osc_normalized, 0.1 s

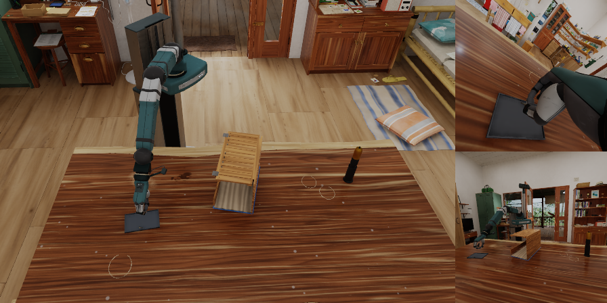R 498 -646 70, 15 -12 -98, 46 -87 18, 0, tips 18 39 106, 19 52 108, 7 43 72. Base. Camera 1321 -1146 1282, -44 57 -69, 79 62 1

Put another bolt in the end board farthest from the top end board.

[0.017, 0.025, 0.032, -0.015, 0.005, 0.021, 1.00, 0.000, 0.000, 0.000, 0.000, 0.000, 0.000, 0.000, 0.000, 0.000, 0.000, 0.000, 0.000]
